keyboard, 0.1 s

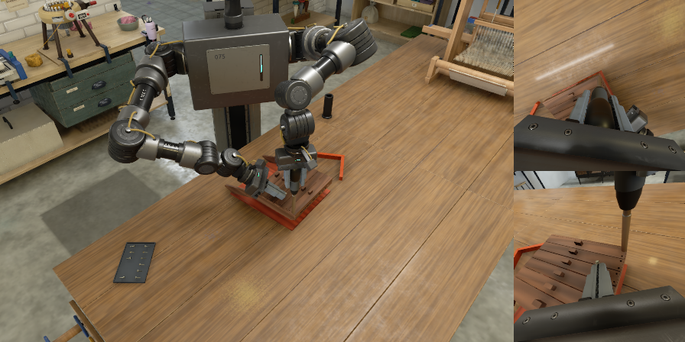R 56 911 910, 81 57 -14, -18 0 -98, 2. L 91 797 847, 1 100 0, -98 1 -17, 35. Base. Camera 1008, -2 66 75, 100 3 0

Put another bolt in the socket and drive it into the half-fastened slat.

R> f1 x2 L> r1 x10
